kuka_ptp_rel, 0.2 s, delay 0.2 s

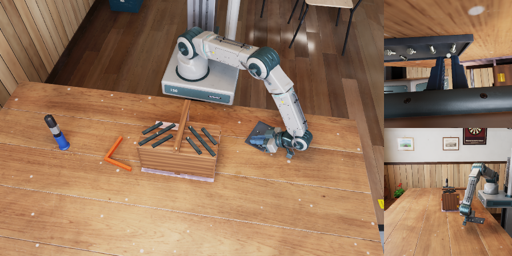R joints -57 67 2 75 -14 92 -8, 327 344 782, -22 -79 -57, 96 -27 0, 10. Torso joints 502. Base. Camera 1179 246 1937, -59 -13 -80, -22 98 0

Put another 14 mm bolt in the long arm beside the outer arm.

PTP_REL {A1 0.13, A2 -0.06, A3 0.12, A4 0.02, A5 0.05, A6 -0.24, A7 -0.18}
GRIP(0.0)
